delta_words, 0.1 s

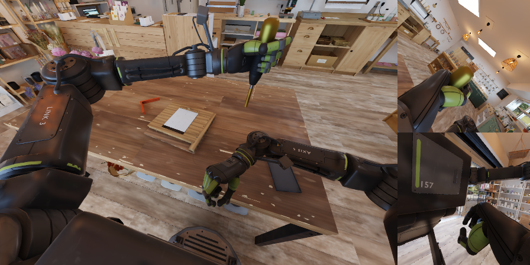R 42 390 99, -32 65 -69, -82 -56 -15, 0, tips 18 36 106, 19 58 108, 7 44 74, -10 40 66, -22 40 59. L 198 98 327, 69 -7 -72, -70 15 -70, 0, tips 36 -63 102, 19 -35 72, 6 -34 71, -9 -29 67, -21 -28 66. Base. Head 17 47. Camera 547, 0 73 68, 100 0 0

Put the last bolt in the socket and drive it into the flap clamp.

R right 4 down 8 near 11 tipaway 6 ccw 7 tipleft 2t500500500i500500500m499500500r500500499l500500500 L right 0 tipaway 0 open 1t498497499i502492484m500489484r498486487l499489481 B500500500 E500500
